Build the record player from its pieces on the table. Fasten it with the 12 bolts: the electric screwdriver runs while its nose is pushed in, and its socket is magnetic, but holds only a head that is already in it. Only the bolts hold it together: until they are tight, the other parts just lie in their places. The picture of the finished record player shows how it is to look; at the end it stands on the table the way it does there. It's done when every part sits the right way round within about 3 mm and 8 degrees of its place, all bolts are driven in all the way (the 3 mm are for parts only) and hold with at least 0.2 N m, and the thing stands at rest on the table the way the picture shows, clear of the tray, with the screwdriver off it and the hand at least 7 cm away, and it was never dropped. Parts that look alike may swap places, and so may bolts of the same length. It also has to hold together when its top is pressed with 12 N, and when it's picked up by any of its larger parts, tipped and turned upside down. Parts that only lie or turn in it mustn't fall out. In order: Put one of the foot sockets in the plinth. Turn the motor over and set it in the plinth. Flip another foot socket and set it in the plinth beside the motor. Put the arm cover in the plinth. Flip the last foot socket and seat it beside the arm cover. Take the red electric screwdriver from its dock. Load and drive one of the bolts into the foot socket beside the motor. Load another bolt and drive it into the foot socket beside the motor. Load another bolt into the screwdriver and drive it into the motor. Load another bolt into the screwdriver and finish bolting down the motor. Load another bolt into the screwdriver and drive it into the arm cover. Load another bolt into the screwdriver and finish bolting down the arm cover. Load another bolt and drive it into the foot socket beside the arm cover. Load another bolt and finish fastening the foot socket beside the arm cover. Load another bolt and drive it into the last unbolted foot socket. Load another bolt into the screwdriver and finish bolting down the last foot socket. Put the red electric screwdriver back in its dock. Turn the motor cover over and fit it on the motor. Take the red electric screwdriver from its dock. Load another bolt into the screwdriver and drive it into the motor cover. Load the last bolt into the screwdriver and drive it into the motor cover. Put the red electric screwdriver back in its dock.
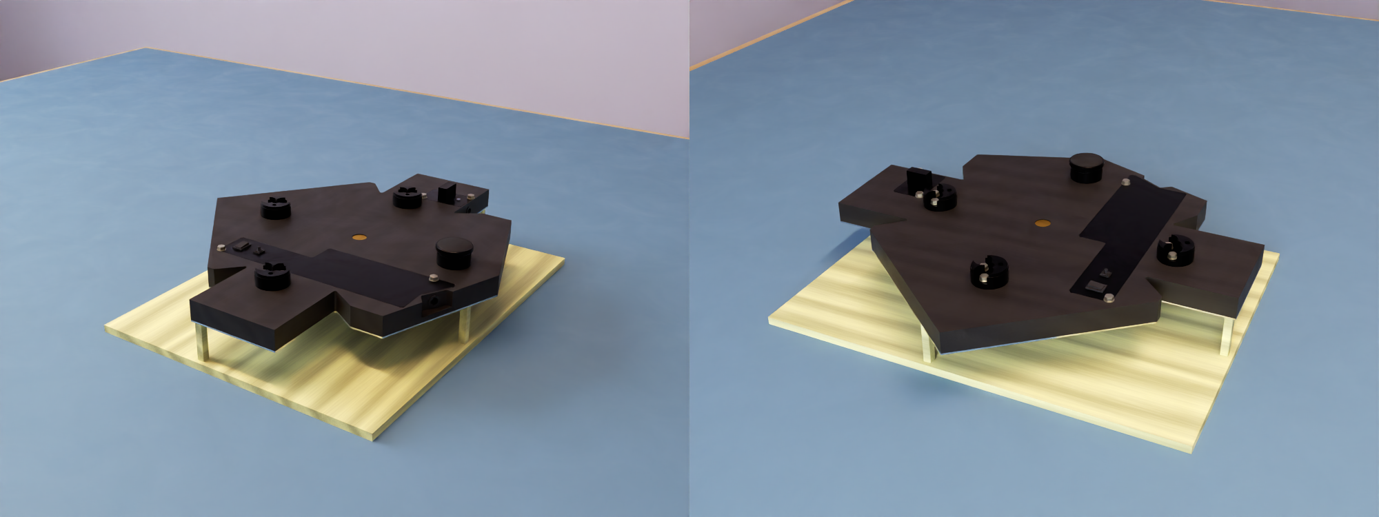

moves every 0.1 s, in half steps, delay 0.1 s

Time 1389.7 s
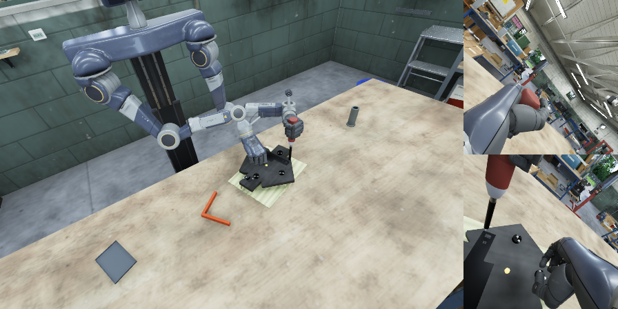C543 R505679426500600500551500414001t518535607i518559608m506544574r490540566l479539559e413638435 L531639425432490428427513567000t537435602i520465572m505466572r491471568l480472566e470654491

L496498501502500498500
hold
hold
Lt497491495
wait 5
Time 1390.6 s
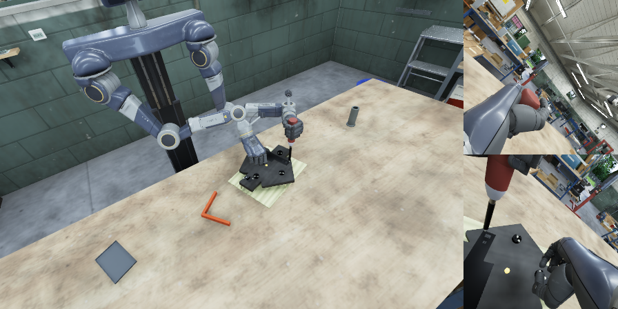C543 R505679426500600500551500414001t518535607i518559608m506544574r490540566l479539559e413638435 L531639425432491428427513567000t536435603i520465572m505466572r491471568l480472566e470654491

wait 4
Ll497490482
Lr499487482
hold
Ll498489482
Lt498491494
Lr498487482
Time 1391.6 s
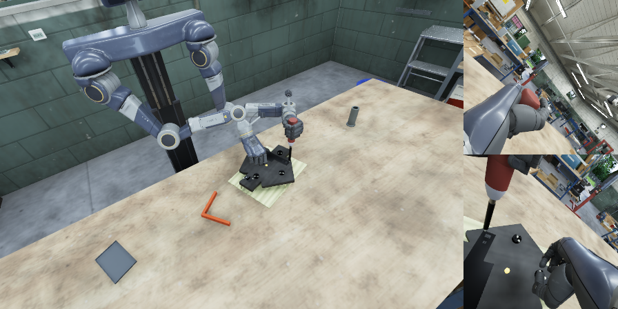C543 R505679426500600500551500414001t518535607i518559608m506544574r490540566l479539559e413638435 L531639425432491428427513567000t537435602i520465572m506466572r491471568l480472566e470654491

hold
Ll498489482
hold
hold
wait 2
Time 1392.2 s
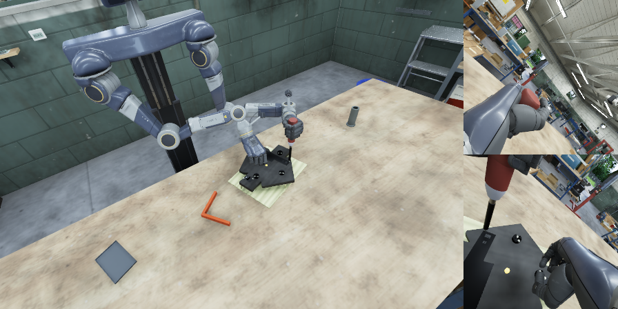C543 R505679426500600500551500414001t518535607i518559608m506544574r490540566l479539559e413638435 L531639425432491428427513567000t537435602i520465572m505466572r491471568l480472566e470654491

hold
hold
Lt497491494
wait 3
Ll499489482
hold
hold
Ll498489482
hold
L498496502
L499498504
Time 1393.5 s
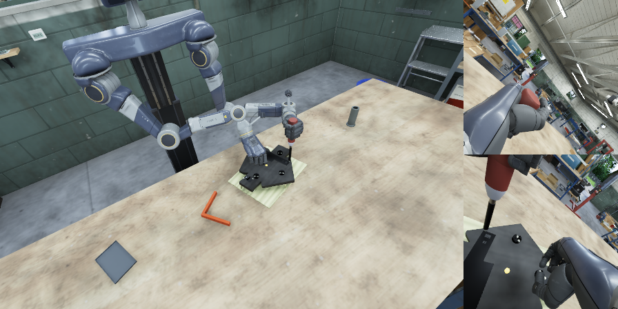C543 R505679426500600500551500414001t518535607i518559608m506544574r490540566l479539559e413638435 L531639425432491428427513567000t537435602i520465572m505466572r491471568l480472566e471654491

hold
Lt497491495
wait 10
L496500501
L496504501
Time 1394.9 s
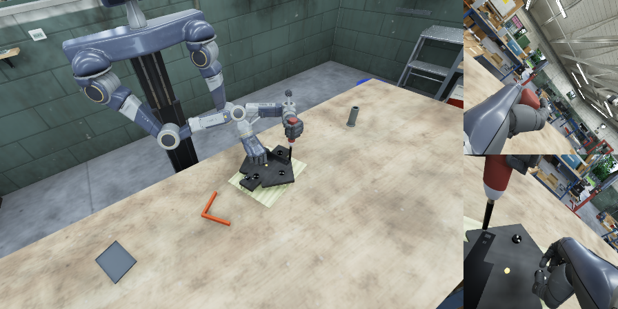C543 R505679426500600500551500414001t518535607i518559608m506544574r490540566l479539559e413638435 L531640425432491428427513567000t536435603i520465572m505466572r491471568l480472566e471654491

L496504501
L496502503
Lt497491494
hold
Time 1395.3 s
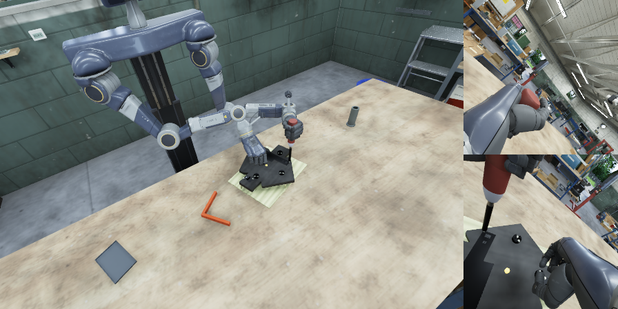C543 R505679426500600500551500414001t518535607i518559608m506544574r490540566l479539559e413638435 L531641425432491428427513567000t536435602i520465572m505466572r491471568l480472566e470654491

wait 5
Ll497490482
hold
hold
Lm499489483l498489482
hold
L498498500
L498500500l498489482
L496502501t498491494
L496502501i501492482
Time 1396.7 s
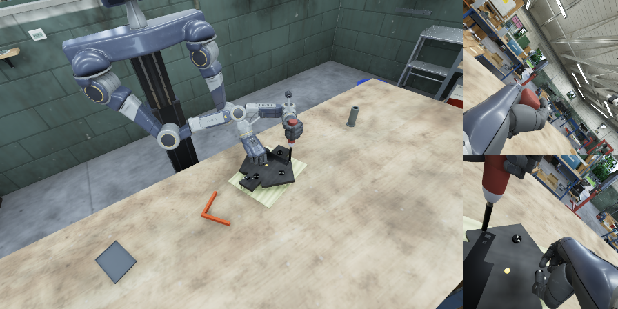C543 R505679426500600500551500414001t518535607i518559608m506544574r490540566l479539559e413638435 L531641425432491428427513567000t536435602i520465572m505466572r491471568l480472566e471654491

L496500501500500500500m500489483
L498500498
L500500498
L500498500
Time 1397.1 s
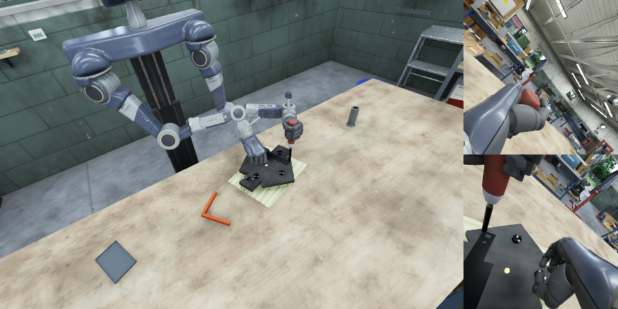C543 R505679426500600500551500414001t518535607i518559608m506544574r490540566l479539559e413638435 L531642425432491428427513567000t537435602i519465572m505466572r491471568l480472566e471654491

L498498502l499489482
L497498505t497491495i502492482
L495498505
L494498501
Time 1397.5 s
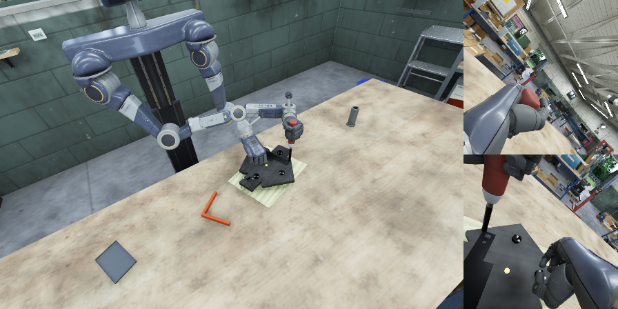C543 R505679425500600500551500414001t518535607i518559608m506544574r490540566l479539559e413638435 L531642425432490428427513567000t537435602i519465572m505466572r491471568l480472566e471654491

L494496499l498489482
L495496497
hold
hold
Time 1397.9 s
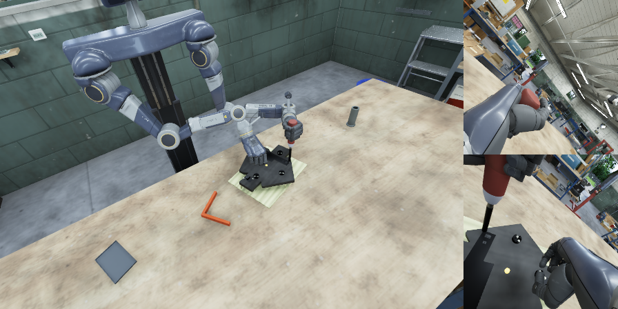C543 R505679426500600500551500414001t518535607i518559608m506544574r490540566l479539559e413638435 L531642425432491428427513567000t536435603i520465572m505466572r491471568l480472566e470654491

L498498502
L498498502498500500500
hold
hold
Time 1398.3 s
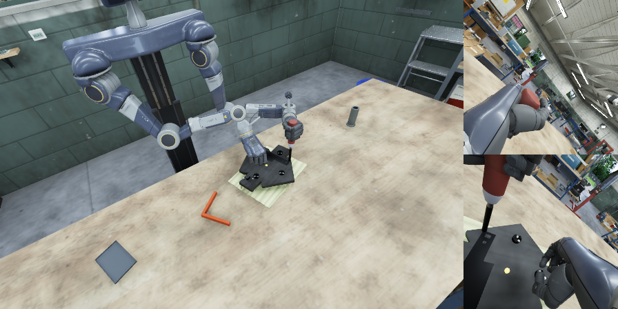C543 R505679426500600500551500414001t518535607i518559608m506544574r490540566l479539559e413638435 L531642425432490428427513567000t536435602i520465572m505466572r491471568l480472566e471654491

R498498500
hold
Lt497491494m500489483
hold
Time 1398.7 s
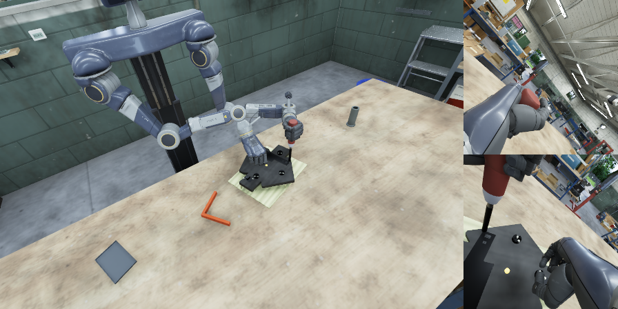C543 R505679426500600500551500414001t518535607i518559608m506544574r490540566l479539559e413638435 L531642425432490428427513567000t536435602i520465572m505466572r491471568l480472566e471654491

Lr499487483
hold
hold
hold
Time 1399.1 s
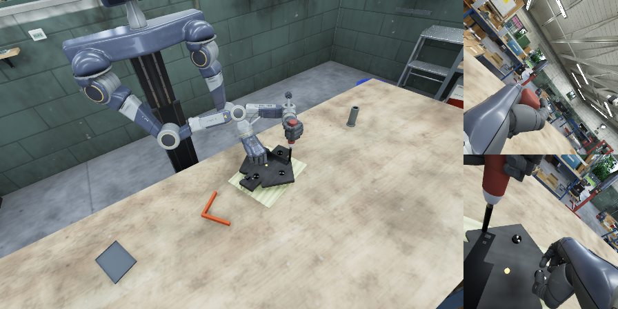C543 R505679426500600500551500414001t518535607i518559608m506544574r490540566l479539559e414638435 L531642425432490428427513567000t536435602i520465572m505466572r491471568l480472566e471654491

L496500501
L496504501
L496506501
L498506500498500502500
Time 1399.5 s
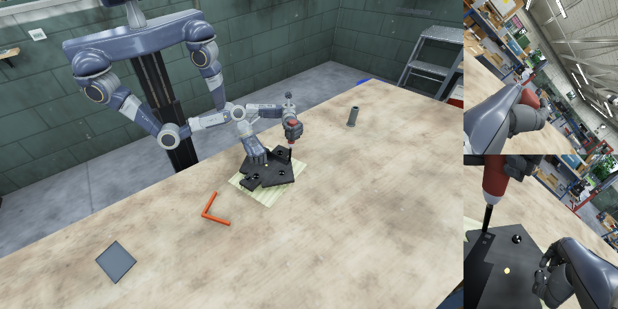C543 R505679426500600500551500414001t518535607i518559608m506544574r490540566l479539559e414638435 L531642425432491428427513567000t536435602i520465572m506466572r491471568l480472566e471654491

hold
L498506498t498491494
Lr498487482
L496506501
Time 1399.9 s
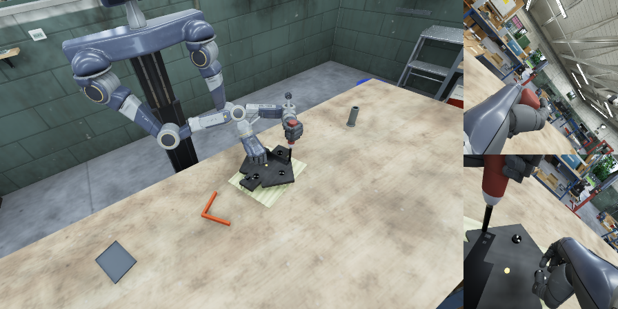C543 R505679426500600500551500414001t518535607i518559608m506544574r490540566l479539559e414638435 L531642425432491427427513567000t537435602i520465572m506466572r492471568l480472566e471654491

L496504501496502503500
hold
hold
hold
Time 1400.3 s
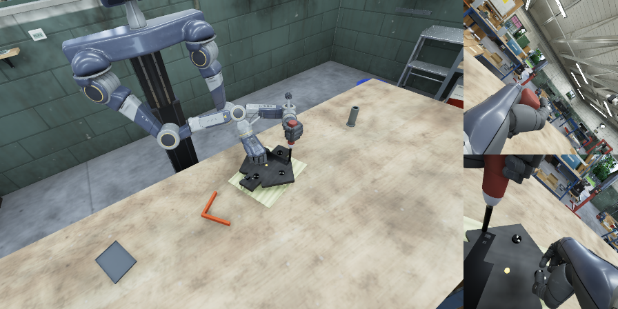C543 R505679426500600500551500414001t518535607i518559608m506544574r490540566l479539559e414638435 L531643425431491428427513568000t537435602i520465572m506466572r491471568l480472566e471654491

hold
L498506500
Ll497490482
L496506501
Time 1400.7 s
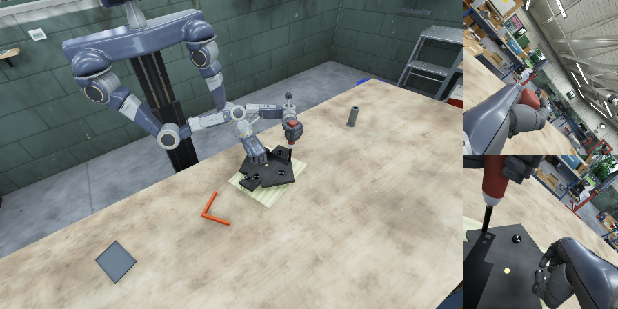C543 R505679426500600500551500414001t518535607i518559608m506544574r490540566l479539559e414638435 L531643425431491428427513568000t537435602i520465572m506466572r491471568l480472566e471654491

hold
L498506498t497491495
Ll498489482
hold
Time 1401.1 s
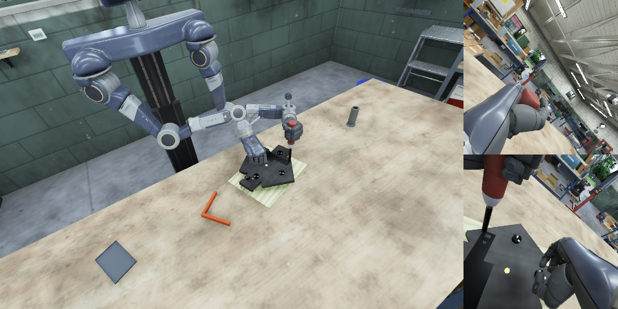C543 R505679426500600500551500414001t518535607i518559608m506544574r490540566l479539559e414638435 L531643425431491428427513567000t537435602i520465572m506466572r491471568l480472566e471654491

L496506501
hold
L498506500
Ll498489482
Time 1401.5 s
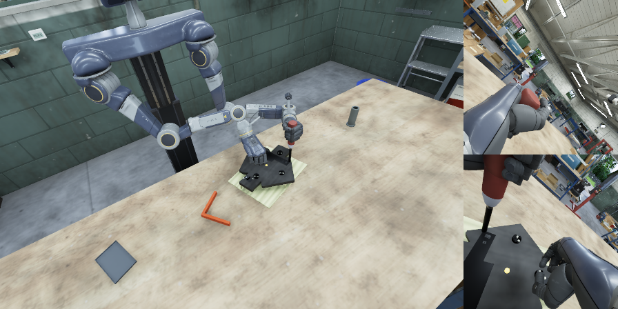C543 R505679426500600500551500414001t518535607i518559608m506544574r490540566l479539559e414638435 L531643425431491428427513567000t537435602i520465572m506466572r491471568l480472566e471654491

hold
Lt497491494
hold
hold
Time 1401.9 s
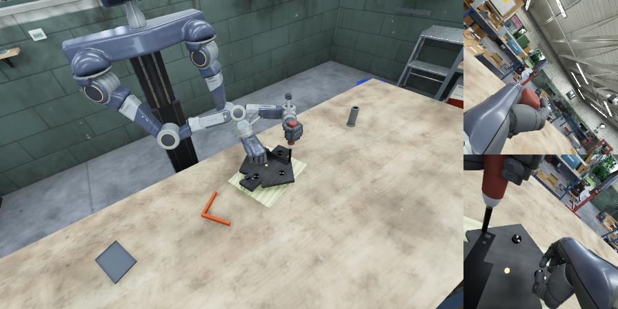C543 R505679426500600500551500414001t518535607i518559608m506544574r490540566l479539559e414638435 L531643425431491428427513567000t537435602i520465572m506466571r491471568l480472566e471654491

L496506499
hold
L498506500
L498506500
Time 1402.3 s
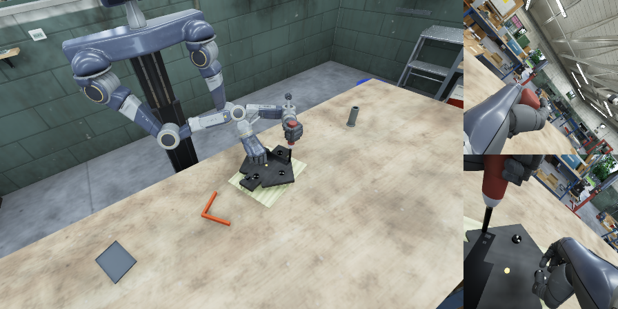C543 R505679426500600500551500414001t518535607i518559608m506544574r490540566l479539559e414638435 L531643425431491428427513567000t537435602i520465572m506466572r491471568l480472566e471654491

hold
hold
hold
Ll499489482
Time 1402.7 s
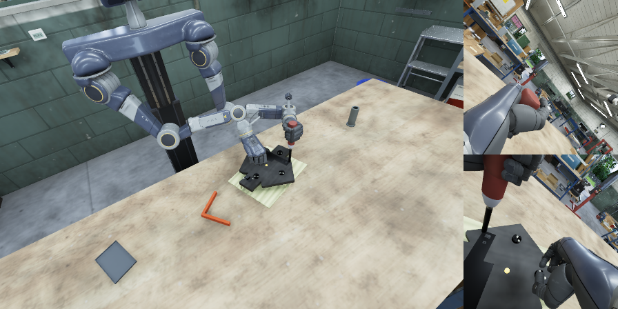C543 R505679426500600500551500414001t518535607i518559608m506544574r490540566l479539559e414638435 L531643425431491428427513567000t537435602i520465572m506466571r491471568l480472566e471654491

hold
hold
L496506501l498489482
hold
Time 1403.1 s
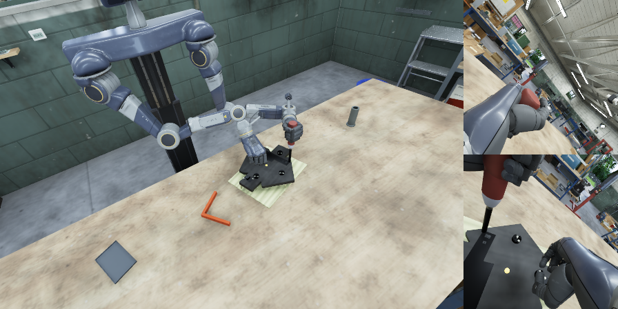C543 R505679426500600500551500414001t518535607i518559608m506544574r490540566l479539559e414638435 L531643425431491428427513567000t537435602i520465572m506466571r491471568l480472566e471654491

hold
L498506498
hold
hold
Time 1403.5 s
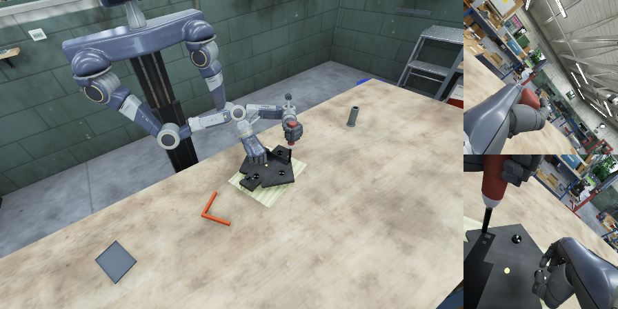C543 R505679426500600500551500414001t518535607i518559608m506544574r490540566l479539559e414638435 L531644425431491428427513567000t537435602i520465572m506466572r491471568l480472566e471654491

hold
L496506501
hold
Lr498487482
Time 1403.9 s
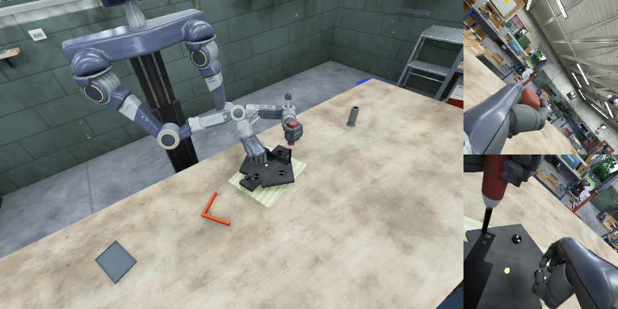C543 R505679426500600500551500414001t518535607i518559608m506544574r490540566l479539559e414638435 L531644425432491427427513567000t536435602i520465572m506466572r491471568l480472566e471654491

L498506498
hold
hold
L498506500496500503500
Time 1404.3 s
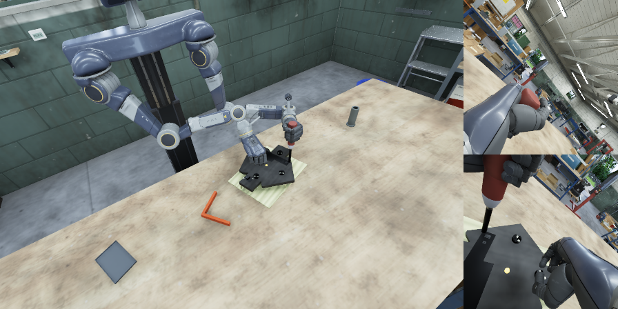C543 R505679426500600500551500414001t518535607i518559608m506544574r490540566l479539559e414638435 L531644425431491428427513567000t536435602i520465572m506466571r491471568l480472566e471654491

hold
hold
hold
Ll498490482
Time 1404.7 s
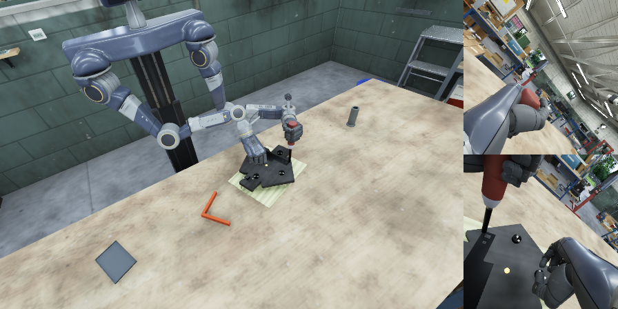C543 R505679426500600500551500414001t518535607i518559608m506544574r490540566l479539559e414638435 L531644425432491428427513567000t536435602i520465572m506466572r491471567l480472566e471654491

Lr498486484
hold
hold
hold
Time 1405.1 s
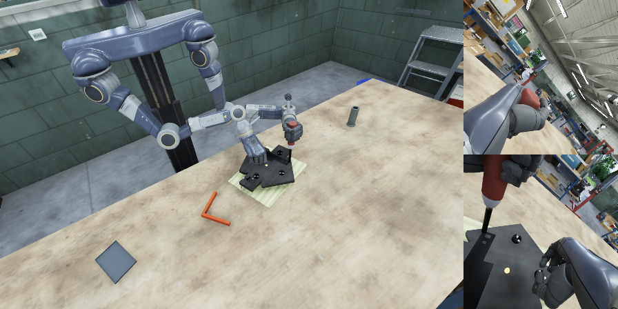C543 R505679426500600500551500414001t518535607i518559608m506544574r490540566l479539559e414638435 L531644425432491428427513567000t536435602i520465572m506466572r491471567l480472566e471654491

hold
hold
hold
Ll498489482
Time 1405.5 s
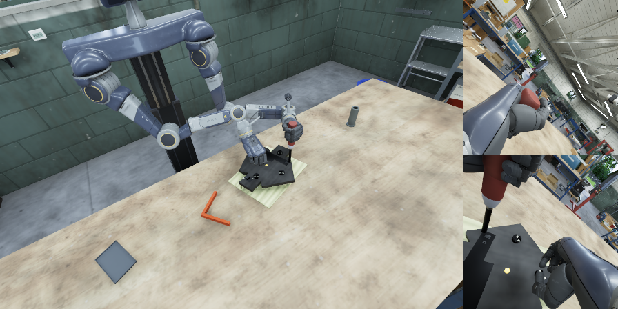C543 R505679426500600500551500414001t518535607i518559608m506544574r490540566l479539559e414638435 L531644425432491428427513567000t536435602i520465572m506466572r491471567l480472566e471654491

Lr498486485
hold
hold
hold
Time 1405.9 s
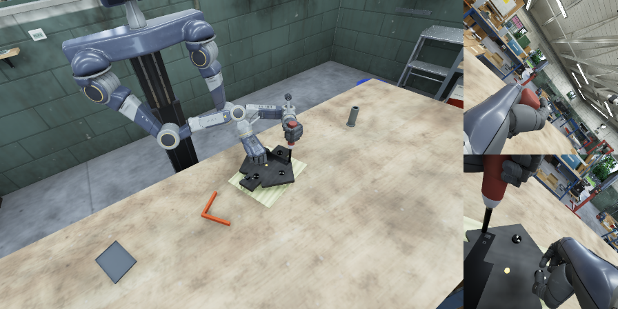C543 R505679426500600500551500414001t518535607i518559608m506544574r490540566l479539559e414638435 L531644425432491428427513567000t536435602i520465572m506466572r491471568l480472566e471654491

hold
hold
hold
hold
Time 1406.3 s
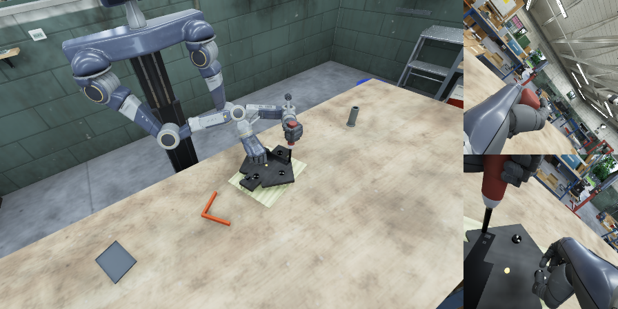C543 R505679426500600500551500414001t518535607i518559608m506544574r490540566l479539559e414638435 L531644425432491428427513567000t536435602i520465572m506466572r491470568l480472566e471654491

hold
hold
Lr498487483
hold
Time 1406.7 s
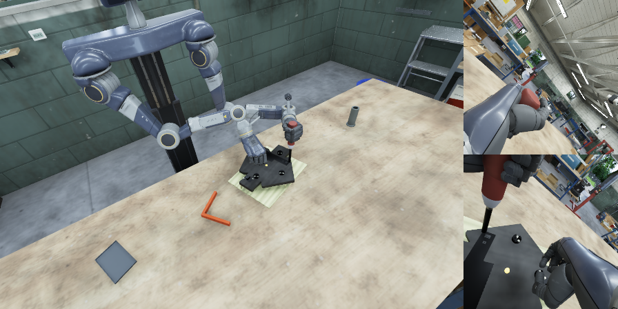C543 R505679426500600500551500414001t518535607i518559608m506544574r490540566l479539559e414638435 L531644425432491428427513567000t536435602i520465572m506466572r491470568l480472566e471654491

hold
hold
hold
hold
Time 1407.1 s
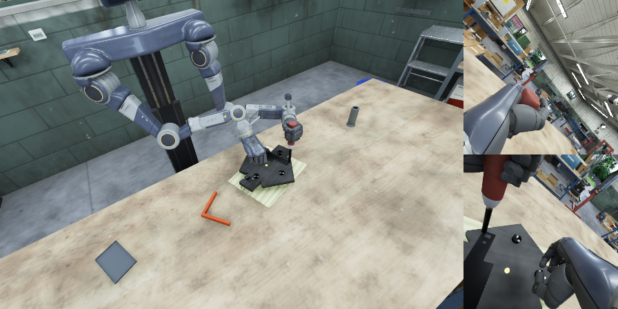C543 R505679426500600500551500414001t518535607i518559608m506544574r490540566l479539559e414638435 L531644425432491428427513567000t536435602i520465572m506466572r491470568l480472566e471654491

hold
hold
hold
hold
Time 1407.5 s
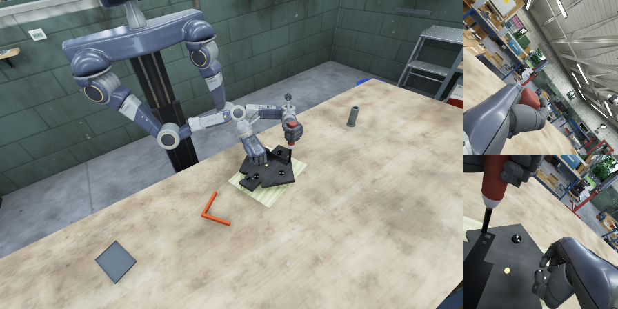C543 R505679426500600500551500414001t518535607i518559608m506544574r490540566l479539559e414638435 L531644425432491428427513567000t536435602i520465572m506466572r491470568l480472566e471654491

hold
Lr499487482
hold
Ll499489483
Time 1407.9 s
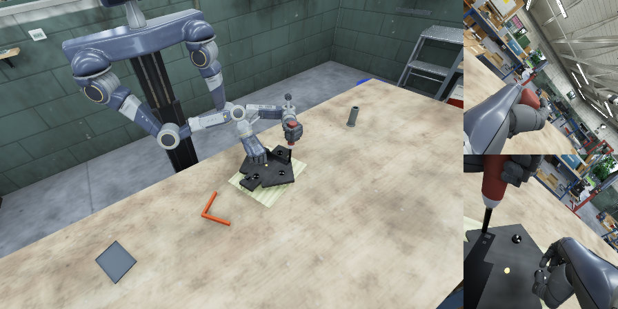C543 R505679426500600500551500414001t518535607i518559608m506544574r490540566l479539559e414638435 L531644425432491428427513567000t536435602i520465572m506466572r491470568l480472566e471654491

hold
hold
hold
Ll498489482
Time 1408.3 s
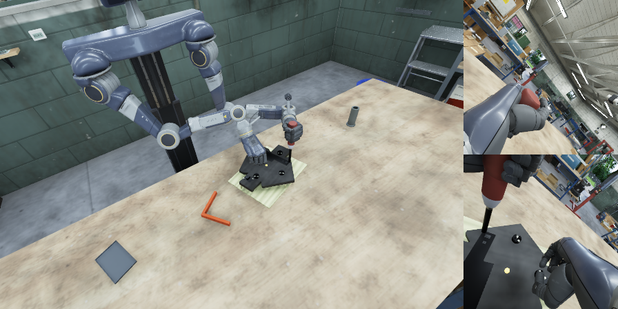C543 R505679426500600500551500414001t518535607i518559608m506544574r490540566l479539559e414638435 L531644425432491428427513567000t537435602i520465572m506466571r491470568l480471567e471654491

Lm499489484
hold
hold
hold
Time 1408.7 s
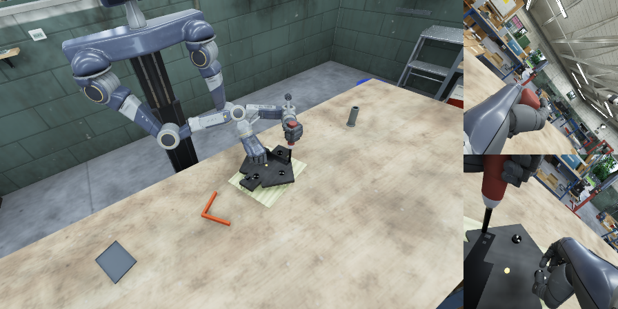C543 R505679426500600500551500414001t518535607i518559608m506544574r490540566l479539559e414638435 L531644425432491428427513567000t536435602i520465572m505466572r491470568l480471566e471654491

Lr498487482
hold
hold
hold
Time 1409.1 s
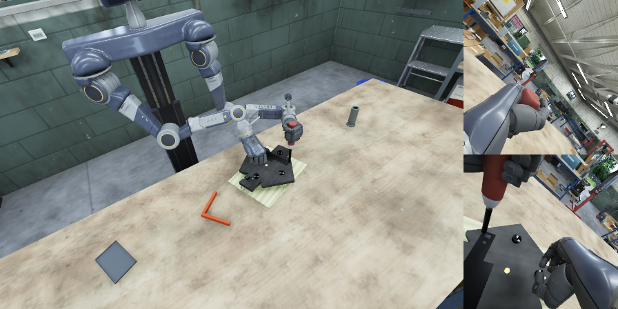C543 R505679426500600500551500414001t518535607i518559608m506544574r490540566l479539559e414638435 L531644425432491428427513567000t536435602i520465572m505466572r491471568l480471566e471654491

hold
hold
hold
Lm500490483
